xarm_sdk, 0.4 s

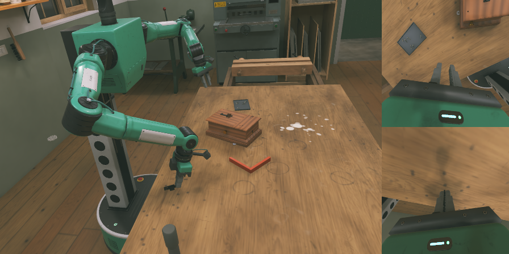R 426 -441 55, -24 -9 -97, 49 -87 -4, 3. L 437 278 196, 23 1 -97, -66 -73 -16, 20. Base. Camera 738 -1306 801, -23 85 -48, 97 21 -10
right.set_servo_cartesian([426.4, -441.2, 55.3, -177.4, 14.7, 29.8])
right.set_gripper_position(21)
left.set_servo_cartesian([437.4, 277.9, 196.3, -170.4, -9.5, -43.5])
left.set_gripper_position(156)
base.move(0.0, 0.0, 0.0)

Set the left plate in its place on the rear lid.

right.set_servo_cartesian([461.6, -362.2, 95.5, -177.2, 17.4, -1.1])
right.set_gripper_position(0)
left.set_servo_cartesian([451.2, 177.2, 212.1, -155.7, -12.9, -61.7])
base.move(0.0, 0.1, 0.0)
